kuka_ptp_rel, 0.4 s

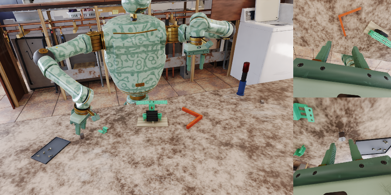R joints 100 52 -114 97 -128 100 -45, 474 -354 814, -15 -26 -95, 88 -47 -1, 35. L joints 108 57 -77 120 151 -131 -67, 419 247 1042, 0 0 -100, 1 -100 0, 56. Torso joints 266. Base. Camera 1264 -163 1392, -86 16 -49, 21 98 -5

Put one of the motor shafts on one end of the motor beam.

R: PTP_REL {A1 -4.49, A2 10.11, A3 6.79, A4 4.46, A5 6.01, A6 -13.87, A7 -0.87}
